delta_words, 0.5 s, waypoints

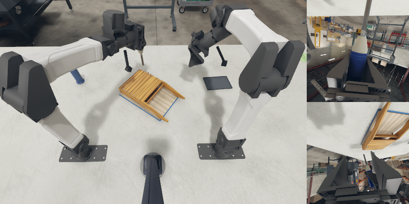R 188 455 541, -63 76 19, -27 1 -96, 70. L -57 397 593, 50 31 81, -85 1 52, 37. Camera 1392, 0 84 55, 100 0 0

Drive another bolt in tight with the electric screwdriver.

R tipaway 0 L left 1 down 4 near 2 tipnear 1 close 11
